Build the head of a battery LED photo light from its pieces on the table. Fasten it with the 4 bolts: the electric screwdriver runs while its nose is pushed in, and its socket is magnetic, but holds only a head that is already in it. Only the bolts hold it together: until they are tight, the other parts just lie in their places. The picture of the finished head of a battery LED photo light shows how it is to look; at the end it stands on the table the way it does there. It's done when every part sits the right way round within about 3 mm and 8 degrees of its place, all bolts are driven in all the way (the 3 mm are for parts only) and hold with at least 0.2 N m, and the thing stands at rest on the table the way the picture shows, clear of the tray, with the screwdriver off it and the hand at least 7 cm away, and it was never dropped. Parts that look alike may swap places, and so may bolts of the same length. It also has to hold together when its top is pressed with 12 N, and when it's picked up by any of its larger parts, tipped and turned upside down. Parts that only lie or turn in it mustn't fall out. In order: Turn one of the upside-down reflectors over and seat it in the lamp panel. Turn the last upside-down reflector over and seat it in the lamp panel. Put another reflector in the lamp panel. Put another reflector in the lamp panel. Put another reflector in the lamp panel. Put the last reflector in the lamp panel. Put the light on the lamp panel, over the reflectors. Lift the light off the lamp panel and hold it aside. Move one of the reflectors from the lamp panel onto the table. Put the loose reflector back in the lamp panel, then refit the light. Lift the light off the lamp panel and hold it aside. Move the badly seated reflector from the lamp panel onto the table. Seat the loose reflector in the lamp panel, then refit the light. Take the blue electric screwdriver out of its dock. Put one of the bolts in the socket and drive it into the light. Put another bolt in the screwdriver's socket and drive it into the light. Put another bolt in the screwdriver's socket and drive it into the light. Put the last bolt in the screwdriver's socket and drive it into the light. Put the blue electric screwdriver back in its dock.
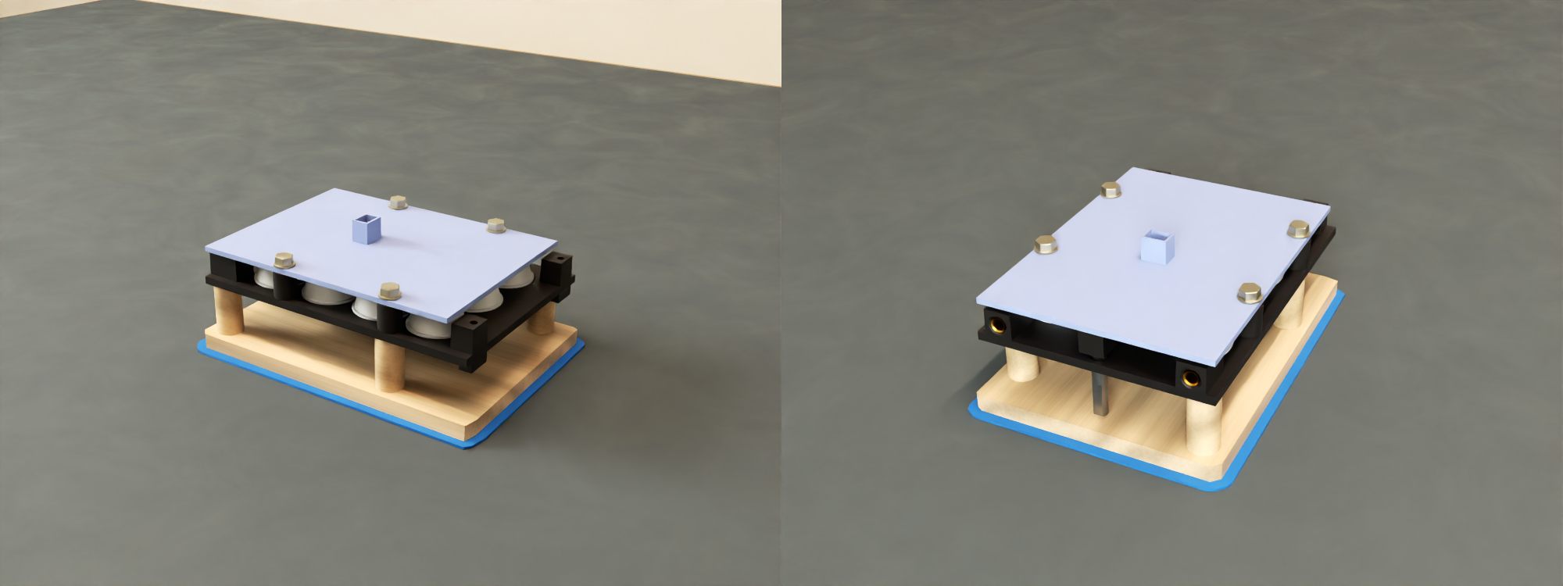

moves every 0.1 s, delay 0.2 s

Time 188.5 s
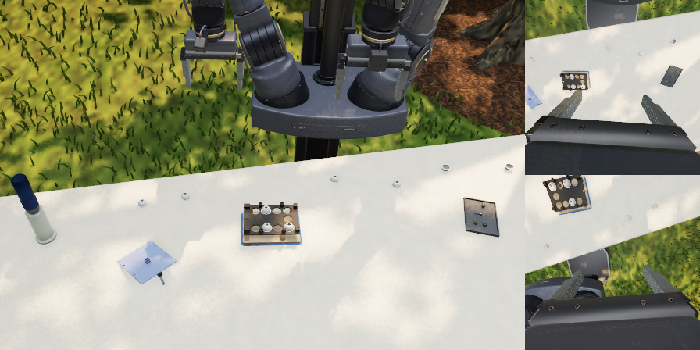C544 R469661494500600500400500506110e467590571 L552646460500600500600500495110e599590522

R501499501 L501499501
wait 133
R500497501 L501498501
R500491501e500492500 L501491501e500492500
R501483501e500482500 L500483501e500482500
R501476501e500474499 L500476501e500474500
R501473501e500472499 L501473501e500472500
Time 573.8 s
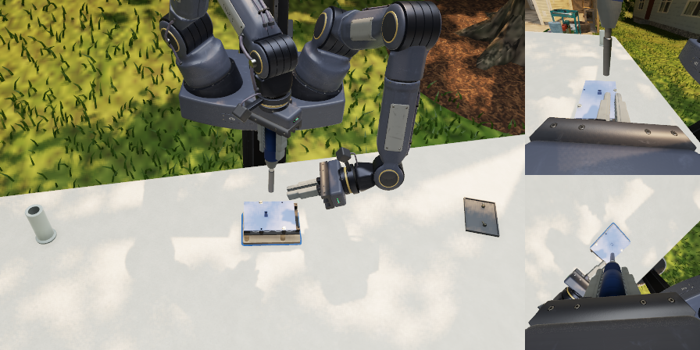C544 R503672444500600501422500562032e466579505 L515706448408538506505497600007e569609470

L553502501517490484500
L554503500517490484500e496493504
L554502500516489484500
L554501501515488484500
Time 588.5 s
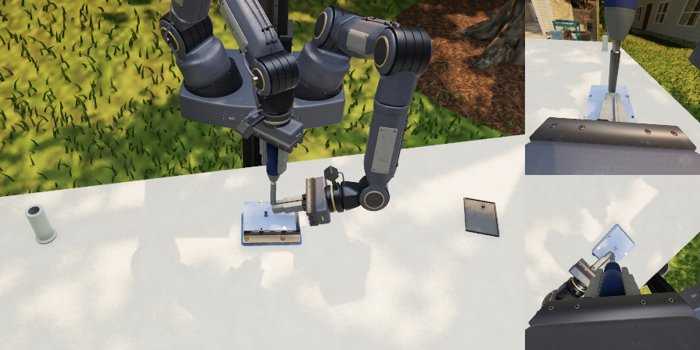C544 R503678441500600501422500562032e468582501 L503712442404529506506500600003e565621464

R494500502
R497500498
R503501497
R503501502
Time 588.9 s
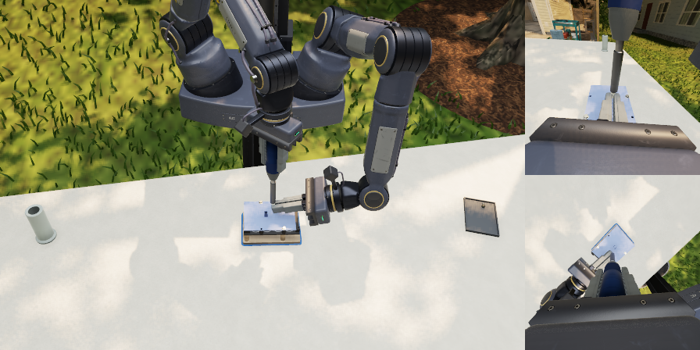C544 R503678442501600500422501562032e467581502 L503712442404529506506499600003e565621464

R499500507
R495500504
R495500498
R498500497
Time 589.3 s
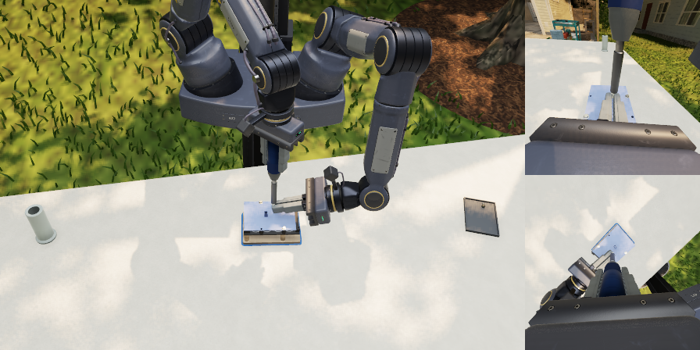C544 R503678443501600500422501562032e468581502 L503712442404529506507500600003e565621464

R501501501500498500500
R501500503499488500500
R500500503500477500500
R499500501500473500500
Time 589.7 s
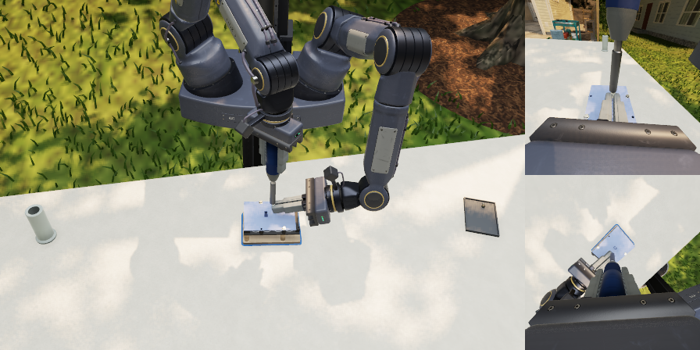C544 R503678442500600500420500560032e468582501 L503712442404529506506500600003e565621464

R499500501500471500500
R499500501500471500500
R500499501500472500500
R500499501500472500500
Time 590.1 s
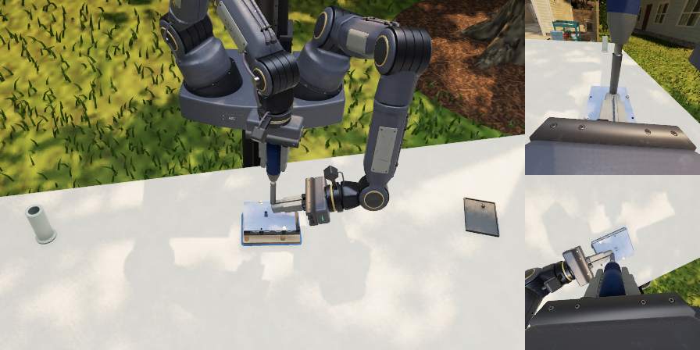C544 R503679442500600500403500523032e465582499 L503711442404528506507500600002e565621464

R499499501500472500500
R499500501500472499500
R499500501500472499500
R500499501500472500500
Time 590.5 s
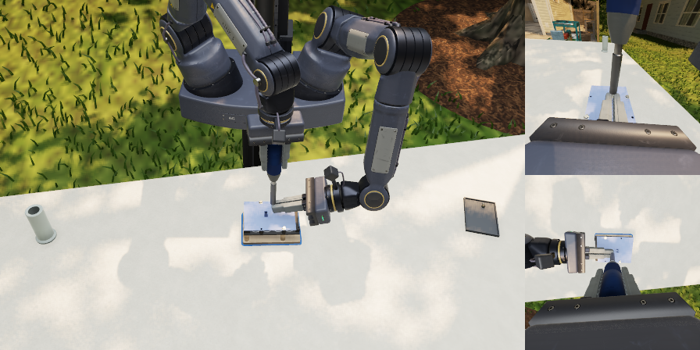C544 R503679442500600500402500482032e461583497 L503711442404528506506500600002e565621464

R500499501500474500500
R500500501500484500500
R499500502500494500500
hold
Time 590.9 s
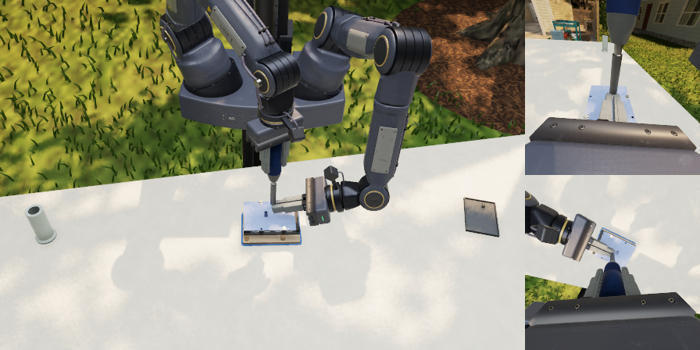C544 R503679442500600501416501446032e458584495 L503712442404528506506500600002e565621464

hold
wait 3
L500499501499500500514
L500499501499500500506
hold
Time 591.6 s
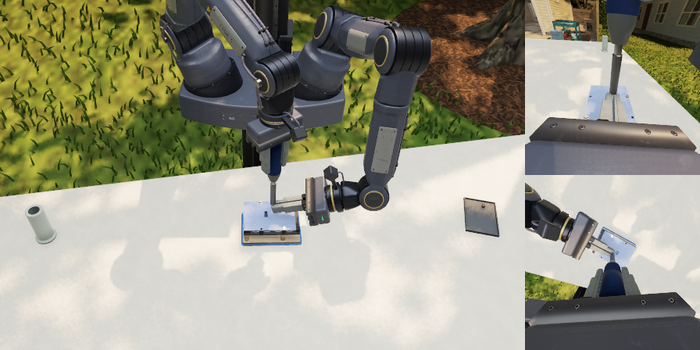C544 R503679442500600500417500445032e458584495 L503712442404528506507500600002e565621464

hold
hold
hold
R500497501
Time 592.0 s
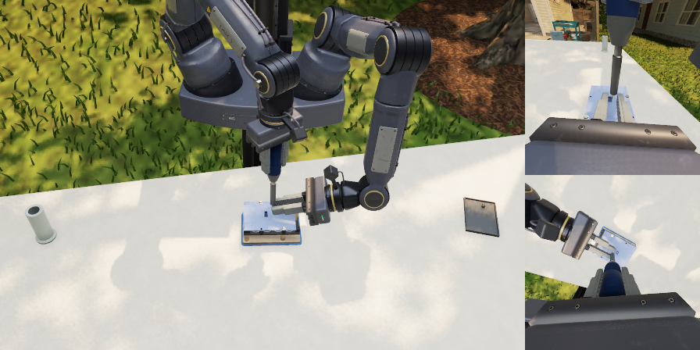C544 R503679442500600501417501445032e458584495 L503711442404528506507500600015e565621464

R500491501
R500485501
R499481501
R500479501
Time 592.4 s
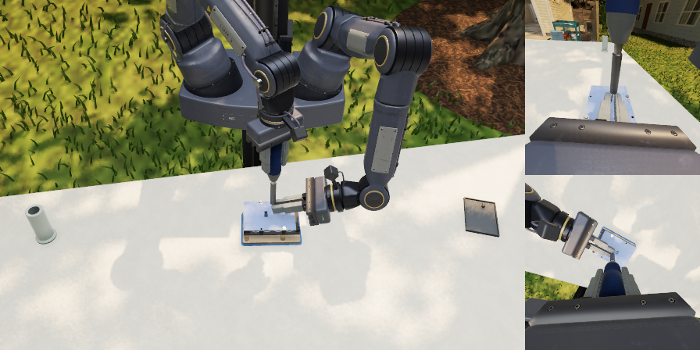C544 R503678442500600501417500445032e458584495 L503711442404528506507500600006e566621464

R503482506
R508488512
R513497519
R515506521
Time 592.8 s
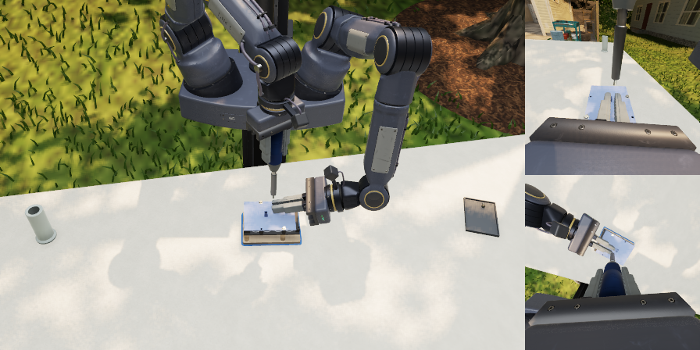C544 R504671443500600501417501445032e457581498 L503711442404528506507500600006e566621464

R512516516
R506522509
R501519504
R500513502
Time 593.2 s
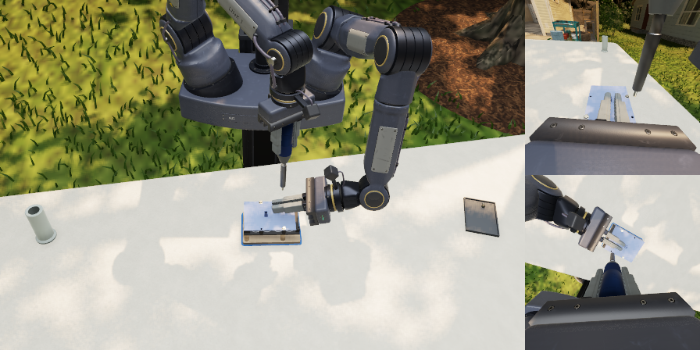C544 R510673450500600501417500445032e459580500 L503711442404528506507500600006e566621464

hold
R499500501
hold
hold
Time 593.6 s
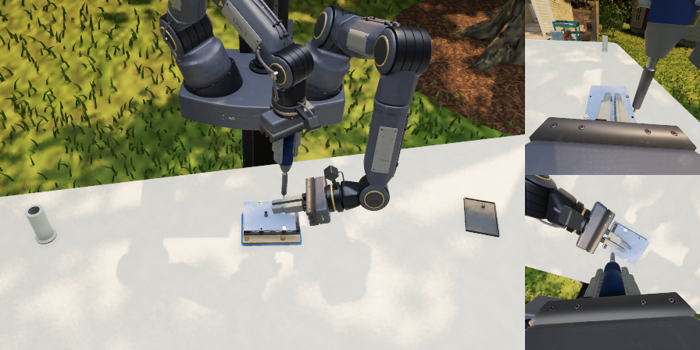C544 R510680451500600501417500445032e461582498 L503711442404528506507500600006e566621464

hold
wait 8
R499500501
R498504503
R497509504
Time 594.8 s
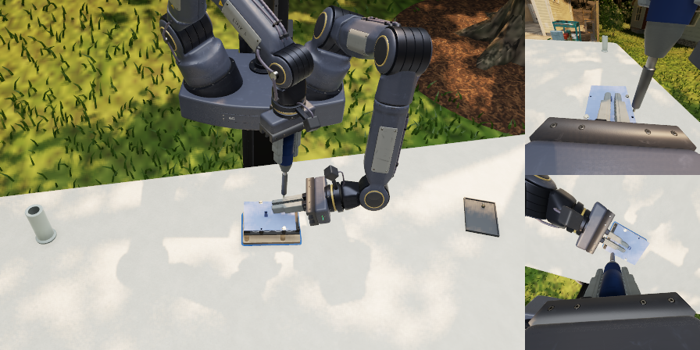C544 R510680451500600501417500445032e461582498 L503711442404528506507500600006e566621464

R498509504
R498507503
R499504501
R500502501
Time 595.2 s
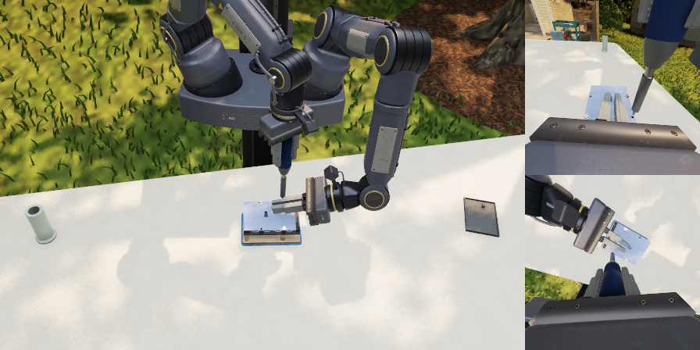C544 R509683452500600501417500445032e461583497 L503711442404528506507500600006e566621464

R500500501
hold
hold
hold
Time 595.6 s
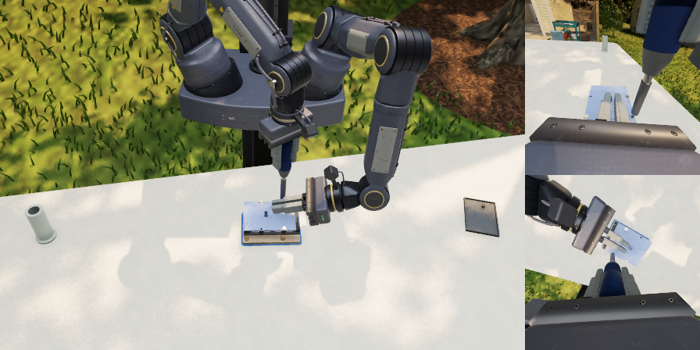C544 R509685452500600501417500445032e462583497 L503711442404528506507500600006e566621464

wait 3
R499499501
R500500501
R500501501
hold
R500501502
R499500503
R498500502
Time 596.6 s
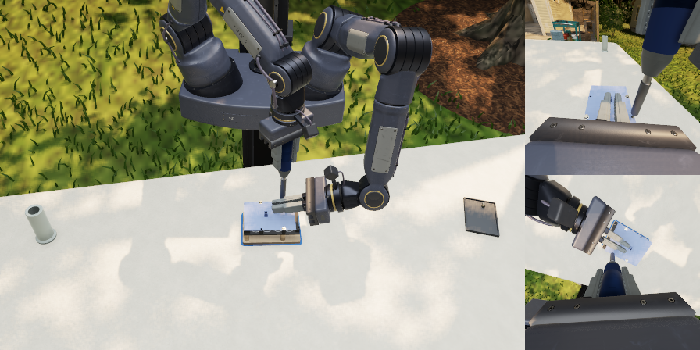C544 R510685452500600501417500445032e462583497 L503711442404528506507500600006e566621464

R497500501
R498500499
R499500498
R501500499
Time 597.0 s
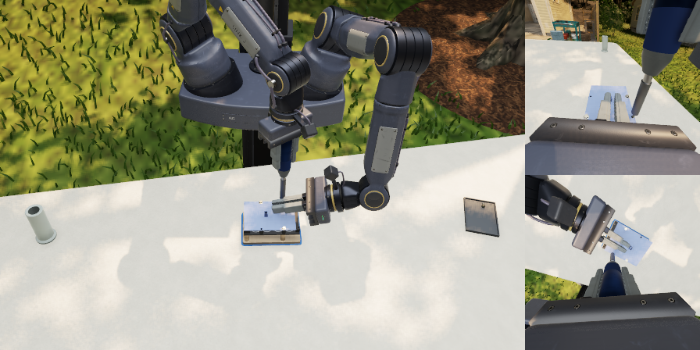C544 R509685452500600501417501445032e462583497 L503711442404528506507500600006e566621464

R502498501
R502498503
R501499503
R499500503
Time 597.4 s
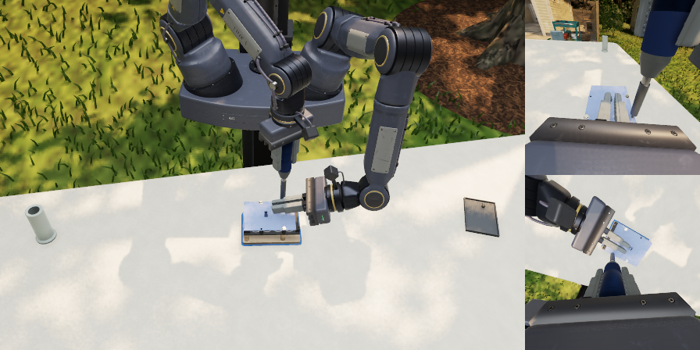C544 R510685452500600501417500445032e462584496 L503711442404528506507500600006e566621464

R498500502
hold
R499499500
hold
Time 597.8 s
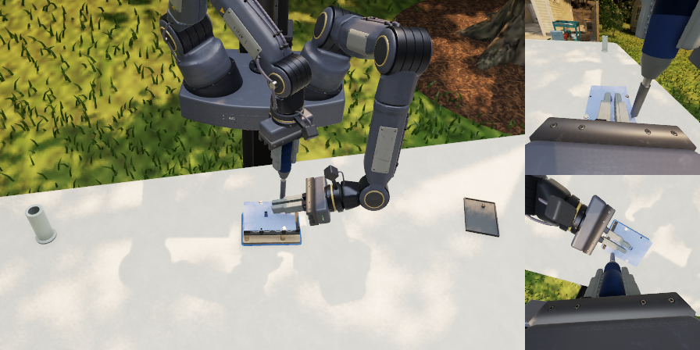C544 R509686452500600500417500445032e462583497 L503711442404528506507500600006e566621464

R500499501
hold
hold
hold
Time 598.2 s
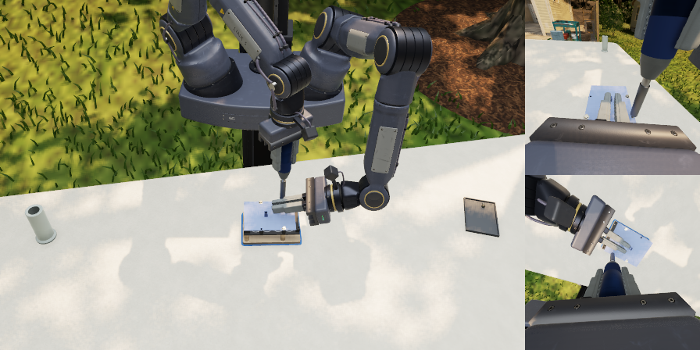C544 R509686452500600501417500445032e462584496 L503711442404528506507500600006e566621464

R499499501
R499501501
R499504501
R500505501
R500505501
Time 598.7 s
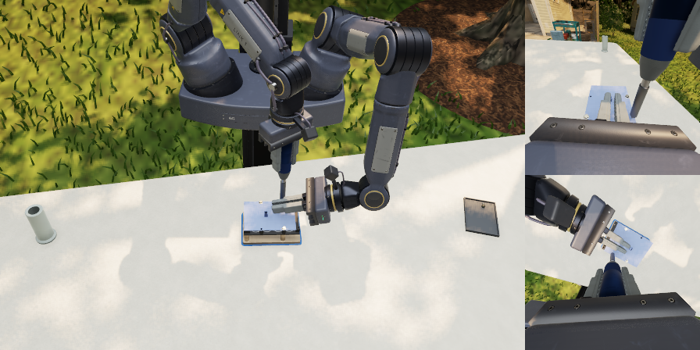C544 R509687452500600501417500445032e462584496 L503711442404528506507500600006e566621464

hold
hold
R499503502
hold
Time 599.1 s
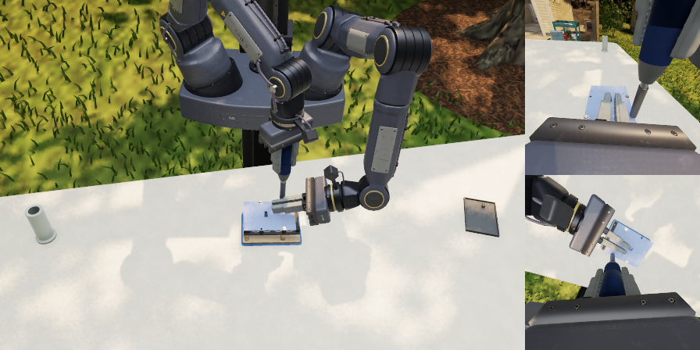C544 R509688452499600501417500445032e463584496 L503711442404528506507500600006e566621464

hold
R500504501
R500505501 L500502501500500498500
L501508501500499495500
